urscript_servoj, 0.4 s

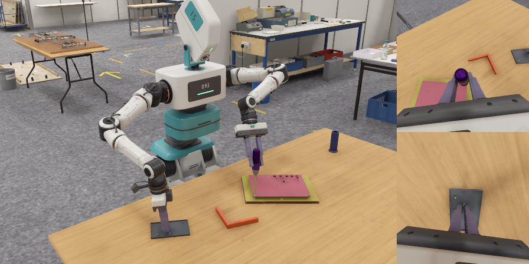R joints 62 68 -74 76 -93 73 134, 481 -480 16, 7 9 -99, -79 61 0, 9. L joints 103 11 -106 93 -110 57 -116, 556 -71 183, 50 -27 -82, -47 -88 0, 32. Torso joints 336. Base. Camera 1537 -1152 925, -72 57 -38, 63 78 -2
servoj([1.0756, 1.1839, -1.2888, 1.3273, -1.6246, 1.2759, 2.3423]) # right
rq_move(236) # right
servoj([1.7935, 0.1938, -1.8470, 1.6300, -1.9160, 0.9962, -2.0221]) # left
rq_move(192) # left
set_torso([0.336])
set_base([0.000, 0.000, 0.0000])

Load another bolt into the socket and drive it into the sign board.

servoj([1.0734, 1.1823, -1.2895, 1.3245, -1.6251, 1.2726, 2.3410]) # right
rq_move(254) # right
servoj([1.7908, 0.1931, -1.8487, 1.6318, -1.9211, 0.9949, -2.0174]) # left
rq_move(254) # left
